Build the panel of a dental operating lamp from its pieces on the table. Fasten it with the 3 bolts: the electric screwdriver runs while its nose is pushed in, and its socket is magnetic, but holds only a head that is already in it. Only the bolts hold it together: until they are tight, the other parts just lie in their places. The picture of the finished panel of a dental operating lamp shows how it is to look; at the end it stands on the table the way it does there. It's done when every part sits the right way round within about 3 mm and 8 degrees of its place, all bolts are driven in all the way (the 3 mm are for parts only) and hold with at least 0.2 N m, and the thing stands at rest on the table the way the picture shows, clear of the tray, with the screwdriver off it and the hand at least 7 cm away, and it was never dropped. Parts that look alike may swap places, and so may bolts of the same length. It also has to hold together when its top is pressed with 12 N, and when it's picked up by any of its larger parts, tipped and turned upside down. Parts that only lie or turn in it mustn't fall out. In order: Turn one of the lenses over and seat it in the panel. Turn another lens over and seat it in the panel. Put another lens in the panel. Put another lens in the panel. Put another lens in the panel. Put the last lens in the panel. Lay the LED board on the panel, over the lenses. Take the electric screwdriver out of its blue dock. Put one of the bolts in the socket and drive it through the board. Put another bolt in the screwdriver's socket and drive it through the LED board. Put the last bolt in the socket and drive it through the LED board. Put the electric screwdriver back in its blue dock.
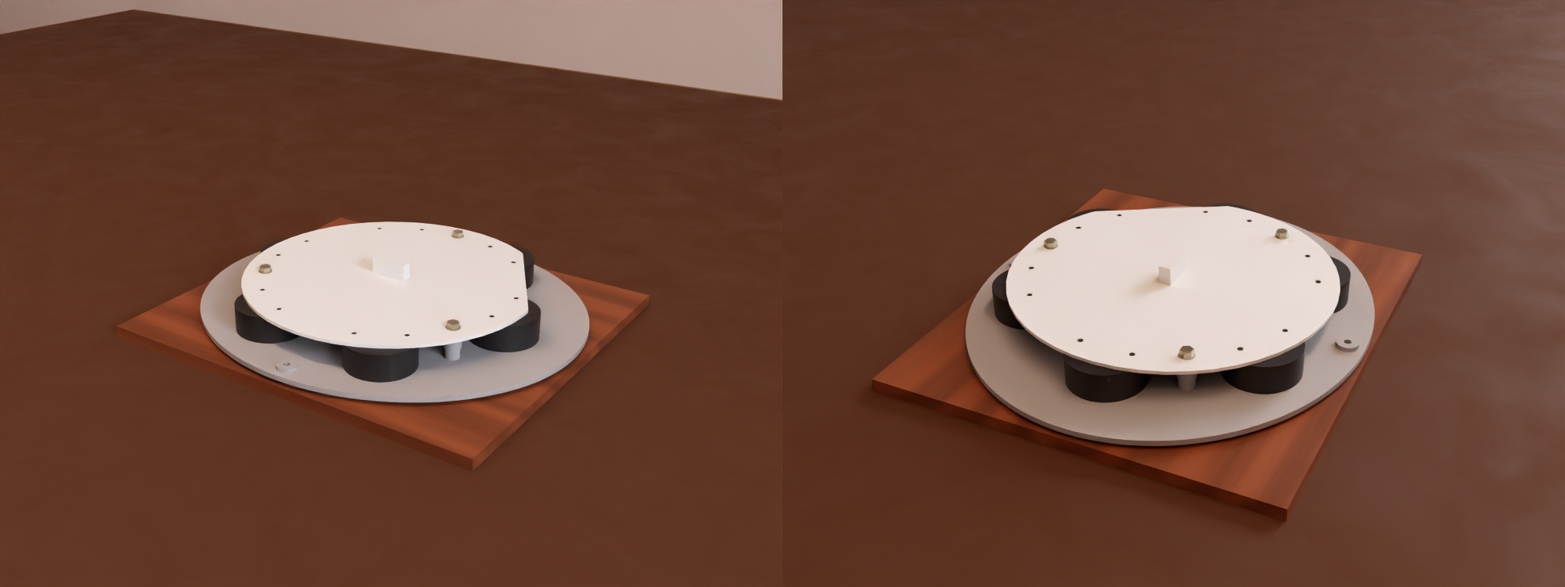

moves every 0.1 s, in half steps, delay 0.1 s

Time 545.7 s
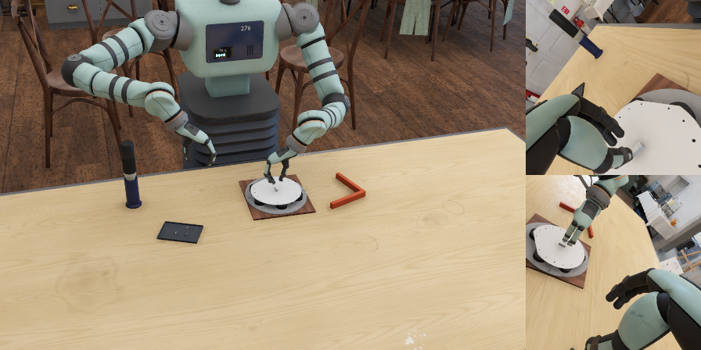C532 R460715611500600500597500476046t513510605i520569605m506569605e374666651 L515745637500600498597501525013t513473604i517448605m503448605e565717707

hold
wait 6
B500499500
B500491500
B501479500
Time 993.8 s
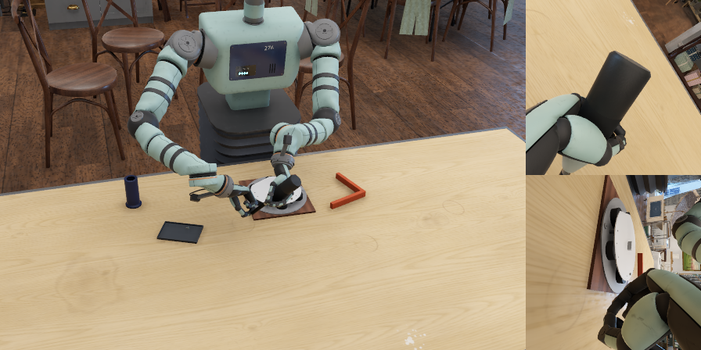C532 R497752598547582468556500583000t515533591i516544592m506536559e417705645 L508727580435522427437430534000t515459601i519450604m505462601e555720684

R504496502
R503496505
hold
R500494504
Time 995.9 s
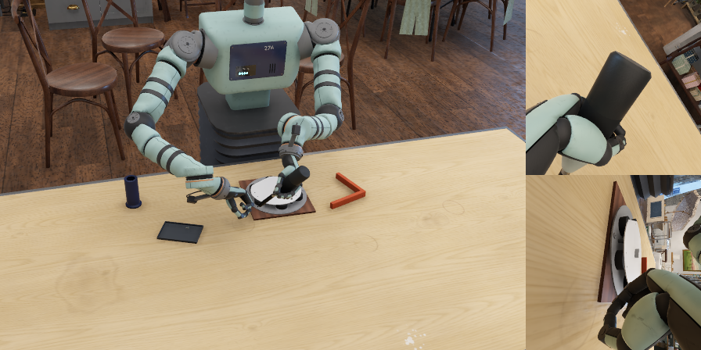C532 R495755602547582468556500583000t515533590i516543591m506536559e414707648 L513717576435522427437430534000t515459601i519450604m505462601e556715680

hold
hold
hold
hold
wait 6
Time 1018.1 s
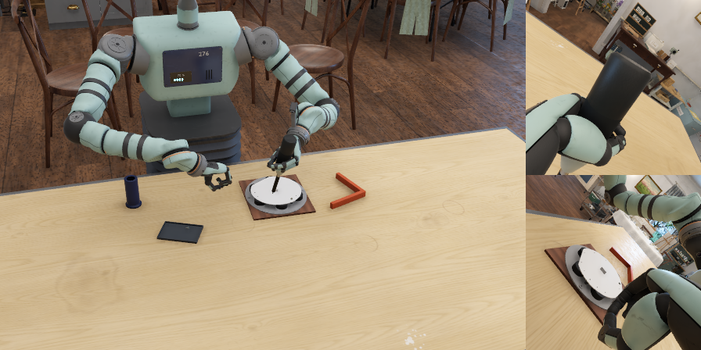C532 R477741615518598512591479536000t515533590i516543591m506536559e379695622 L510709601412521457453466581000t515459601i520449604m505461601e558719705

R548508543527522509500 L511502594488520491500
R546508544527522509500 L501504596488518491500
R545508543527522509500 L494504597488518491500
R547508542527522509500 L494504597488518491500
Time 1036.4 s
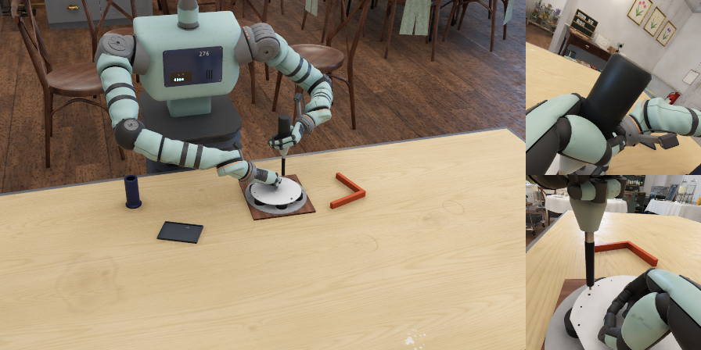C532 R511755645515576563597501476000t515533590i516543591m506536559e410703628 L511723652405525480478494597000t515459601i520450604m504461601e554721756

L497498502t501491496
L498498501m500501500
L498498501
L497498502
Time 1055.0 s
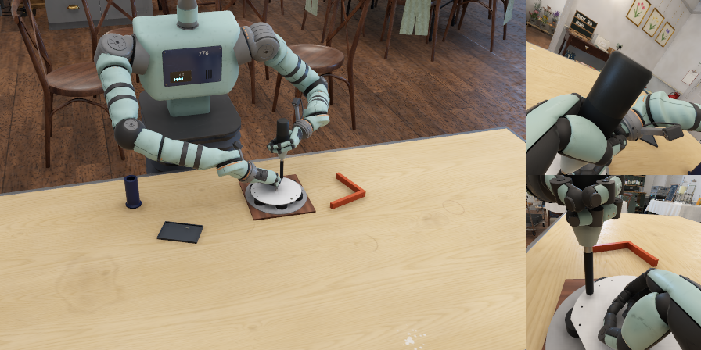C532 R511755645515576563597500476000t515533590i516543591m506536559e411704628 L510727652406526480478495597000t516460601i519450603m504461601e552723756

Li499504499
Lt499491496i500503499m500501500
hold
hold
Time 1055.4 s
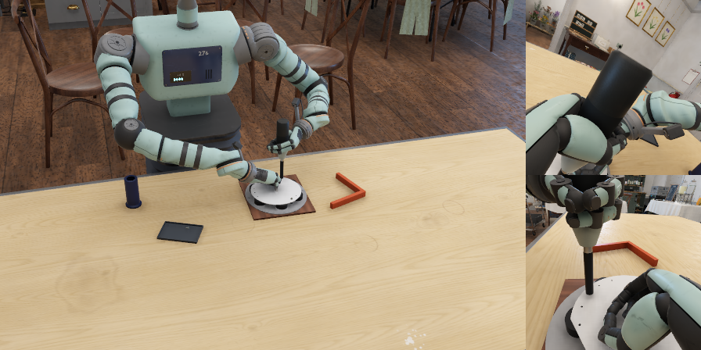C532 R511755645515576563597500476000t515533590i516543591m506536559e411704628 L510727652406526480478495597000t516459601i519450603m504461601e552723756

L498508501
hold
L498508501
hold
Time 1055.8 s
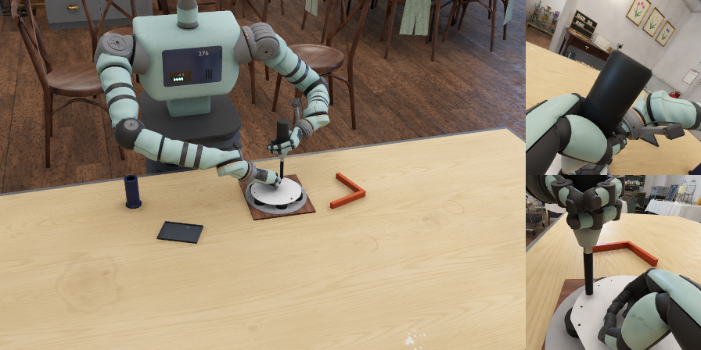C532 R511755645515576563597500476000t515533590i516543591m506536559e411704628 L510727652406526480478495597000t516459601i520450603m504461602e552723756

hold
hold
L498508501e529470498
L498510501
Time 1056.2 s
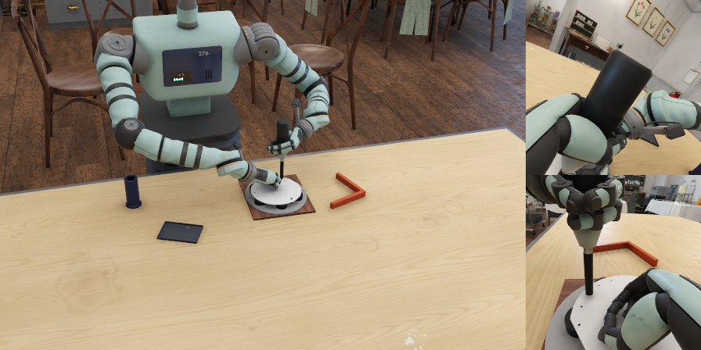C532 R511755645515576563597500476000t515533590i516543591m506536559e411704628 L510727652406526480478495597000t516459601i520450603m504461602e552724756

hold
hold
hold
L497508502
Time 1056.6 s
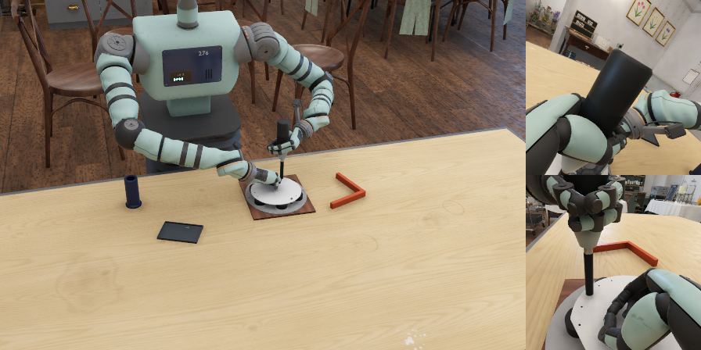C532 R511755645515576563597500476000t515533590i516543591m506536559e411704629 L510728652406526480478495597000t516459601i520450603m504461602e557719756

L497510502
hold
Lt500482490i498509497m500507496
Lt502475483i498513495m499510493
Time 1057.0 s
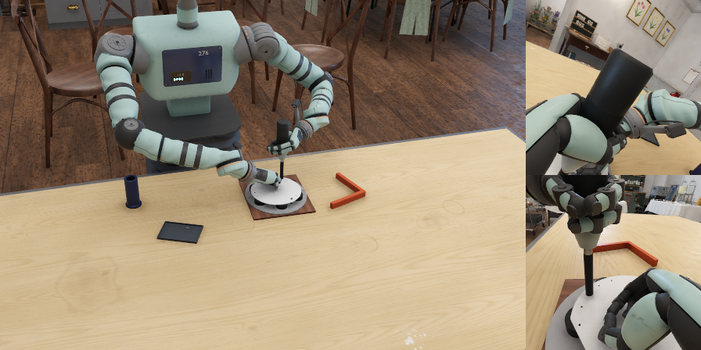C532 R511755645515576563597500476000t515533590i516543591m506536559e411704628 L510728652406526480478495597000t516459601i520450603m504461602e556719756

Lt502475483
Li498513495
Lt502478485i498514494m499506497
L498508501
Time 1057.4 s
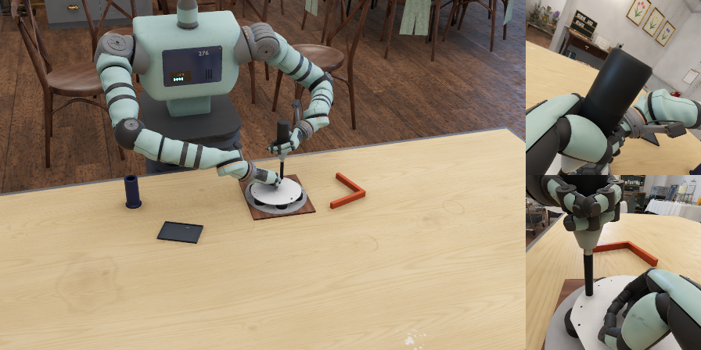C532 R511755645515576563597500476000t515533590i516543591m506536559e411704628 L510728652406526480478495597000t517456599i519450603m505464599e556719756

hold
L497508502i497513495
hold
Lm499507496
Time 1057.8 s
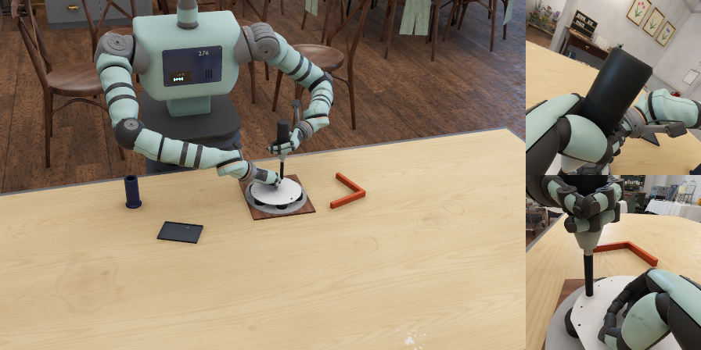C532 R511755645515576563597500476000t515533590i516543591m506536559e411704628 L510728652406526480478495597000t517456599i521451603m505464599e556719756

L497508502
hold
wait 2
L498510501
hold
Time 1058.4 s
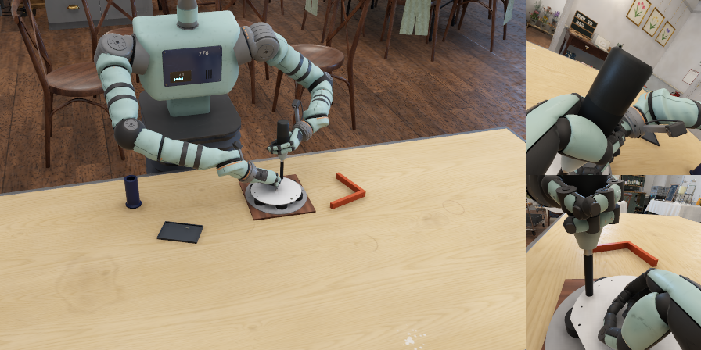C532 R511755645515576563597500476000t515533590i516543591m506536559e411704628 L510728652406526480478495597000t517456599i521451603m504464599e556719756

hold
hold
Le511490498
hold
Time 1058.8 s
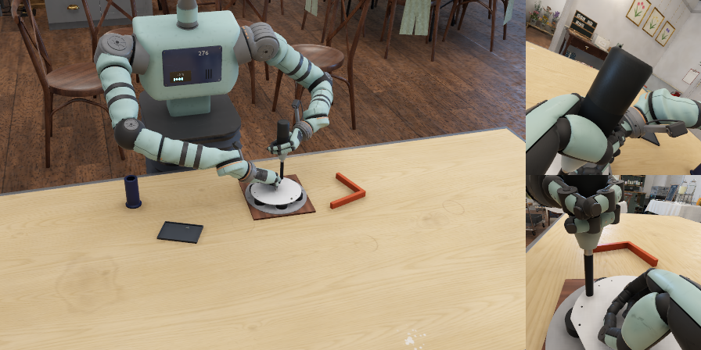C532 R511755645515576563597500476000t515533590i516543591m506536559e411704629 L510728652406526480478495597000t517456599i521451603m504464599e556719756

hold
L498508504
hold
hold
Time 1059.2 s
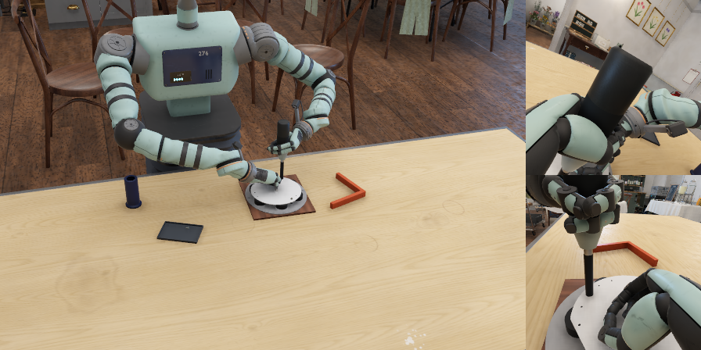C532 R511755645515576563597500476000t515533590i516543591m506536559e411704628 L510728652406526480478495597000t517456599i521451603m504464599e559717756

L498508501
hold
hold
hold
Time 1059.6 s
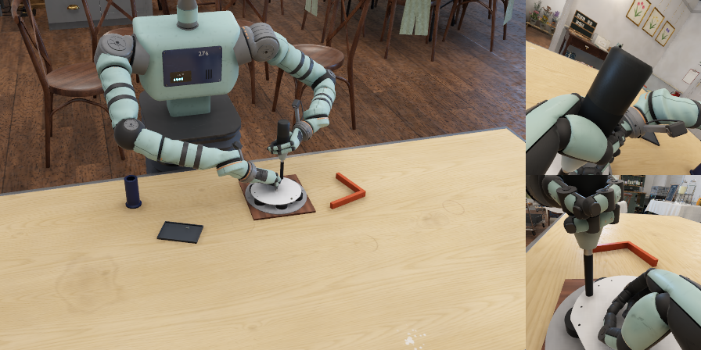C532 R511755645515576563597500476000t515533590i516543591m506536559e411704628 L510728652406526480478495597000t517456599i521451603m504464599e559717756

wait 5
Rt501504498i501497498 Lt500482489i497510496m500504498
R500500500t501508496i501494496m500500499 Lt499485492i497508497m500502499
R500502500t502510494i502491494m500500498 L497506502t499488494i498507498m500501500
R498504501m500500497 L497504502t499489495i499506498m500501500
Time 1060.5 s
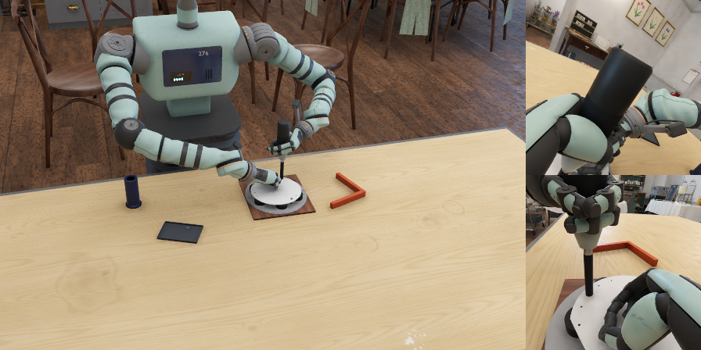C532 R511756645515576563597500476000t515534590i516542591m506536559e411704628 L510728652406526480478495597000t517457599i520450603m504464599e559717756

R498506501 L497502502t499490496i499505499m501501501
R497508502t501510494m500500497 L497500502t499491496
R498510504 L498498501i499504499
Rm500500498 L498496501t498491496m500501499
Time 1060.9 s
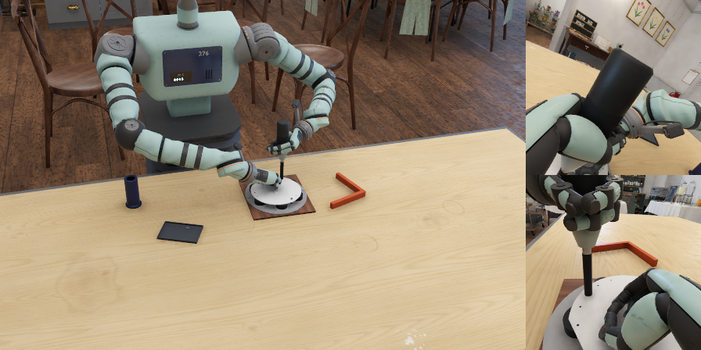C532 R511756645516576563597500476000t515535590i516542590m505537556e411704629 L510728652405526480478495597000t517458600i519449604m505462601e559717756

R495510503i502491495m500501498 L497490499t499493497i499506498m499502499
L497486499
L498480501m500501500
Rt502510494 L498478501t501493497i500505498
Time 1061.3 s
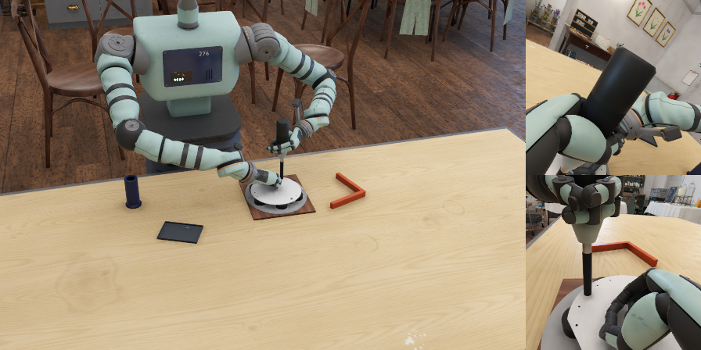C532 R512756645516577562597499476000t515535590i516541591m505537554e411704629 L510727652405524480478494597000t515457600i519450604m504463601e559716756

R493506504t501509495i501493495 L498474501
R494504506 L498466501
R496496505e503492498 L497466502
R496488505t501508496i501494496m501500500 L495472503
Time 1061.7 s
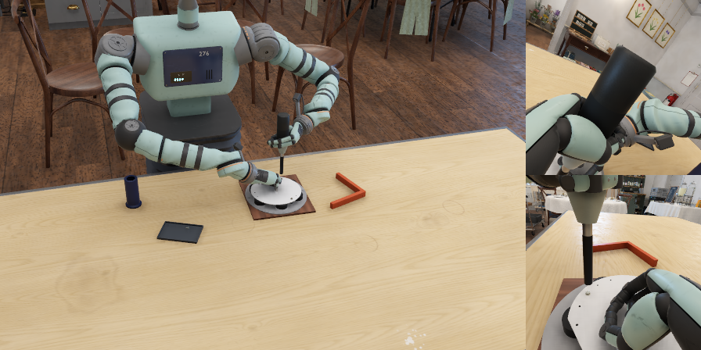C532 R512756645516577562597499476000t515536590i517541591m505538554e411704629 L510722652405524480478494597000t515457600i519450604m505462601e562712755

R498482504t500507496 L497480502
R498480504t501507496m500500501
R497486502t501506497i501495497
Rm500499502 Lt501493497
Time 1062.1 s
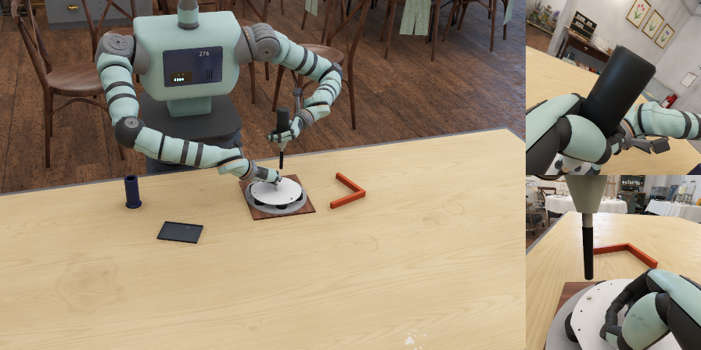C532 R511753645515576563597500476000t514536590i516541591m506538554e411701627 L510718652405524480478494597000t515457600i519450604m505462601e564710755

hold
Rt501505497i501496497
Ri500496497
Rm500500501
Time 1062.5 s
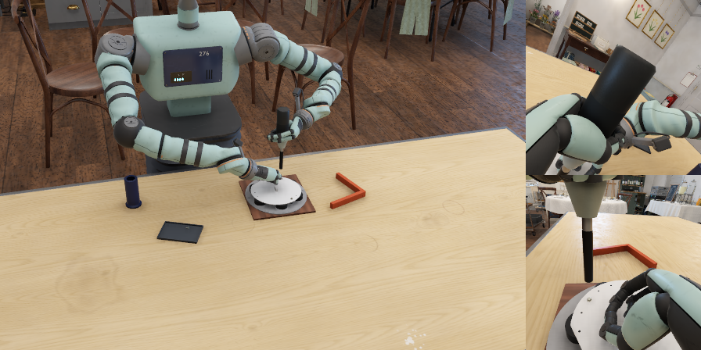C532 R511753645515576563597501476000t515536590i518541591m506537555e411701627 L510718652405524480478494597000t516457600i520450604m505462601e564710755

Rt501506497i500495497
Rt501507496i501494496
hold
Rt501506497i501495497
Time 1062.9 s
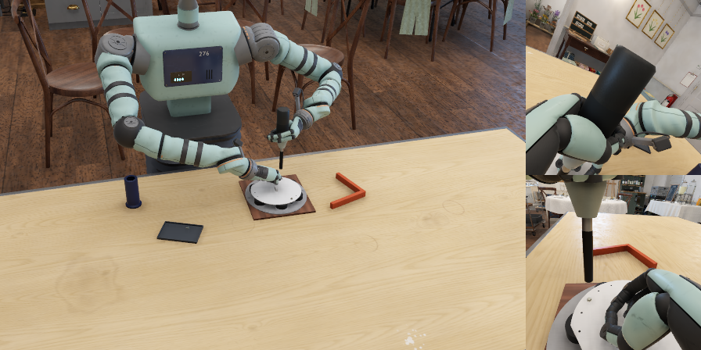C532 R511753645515576563597501476000t515536591i517542591m506537556e411701627 L510718652405524480478494597000t516457600i520450604m505462601e564710755

Lt502492497i499504499
Rt501505497i499496497
hold
Li499506498m499502499
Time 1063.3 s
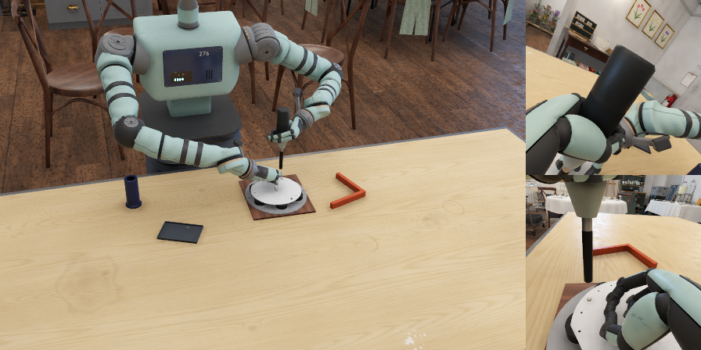C532 R511753645515576563597501476000t515537591i519541591m506537556e411701627 L510718652405524480478494597000t516457601i519449604m505462601e564710755

Rt501504497
hold
Rt501505497
Ri499495497
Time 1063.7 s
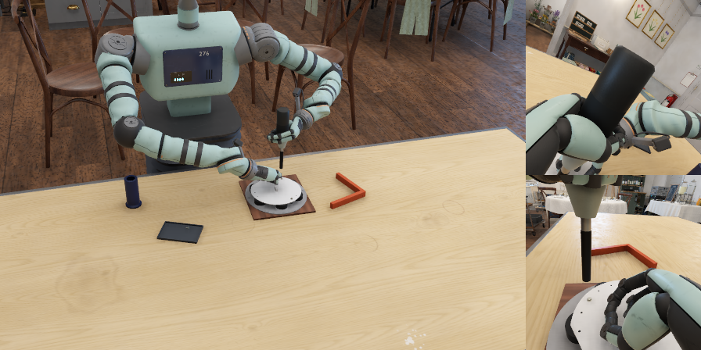C532 R511753645515576563597501476000t514537590i518541591m506537556e411701627 L510718652405524480478494597000t516457601i519449604m504462601e564710755

Rt501506497
hold
Rt501505497i499497497 Lt502492496
Rt501504498i498497498
Rm500500501
Rt502505497i500495497
Ri501495497m499500500
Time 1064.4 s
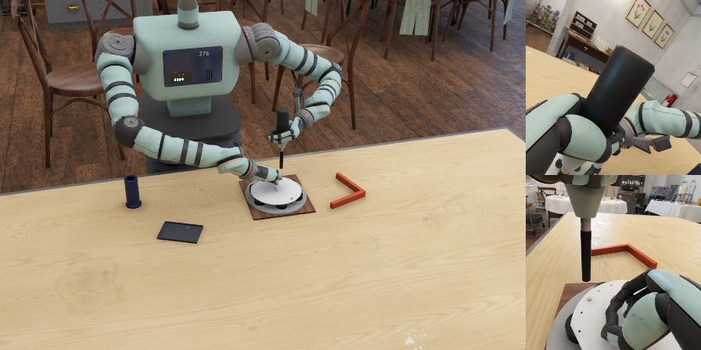C532 R511753645515576563597501476000t513537591i516542592m506537557e411701627 L510718652405524480478494597000t516457600i519449604m504462601e564710755

Rt502505497
Ri498496497
Rt501504497
Rt502505497m501500500
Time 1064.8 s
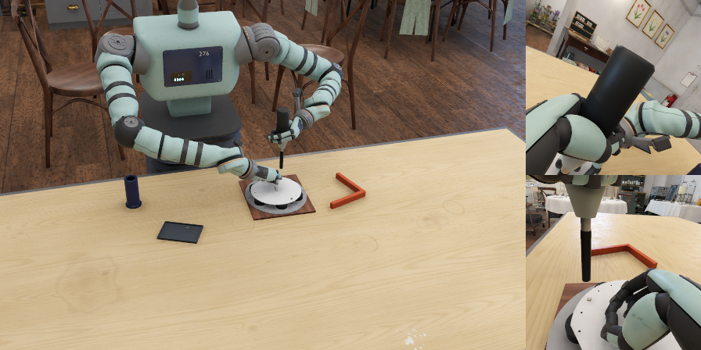C532 R511753645515576563597501476000t513536591i517542592m505537557e411701627 L510718652405524480478494597000t516457600i519449604m504462601e564710755

Ri501495496
Rt503506496i501494496
hold
Rm500500499
hold
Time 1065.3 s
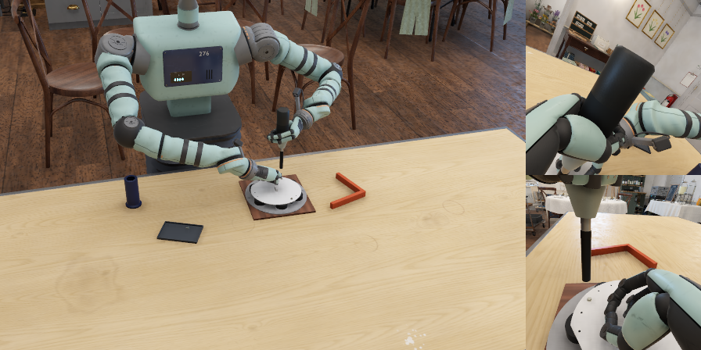C532 R511753645515576563597501476000t515536591i519541591m506537557e411701627 L510718652405524480478494597000t516457600i519449604m504462601e564710755

Rt501506497i498496497
hold
Lt501492496
hold
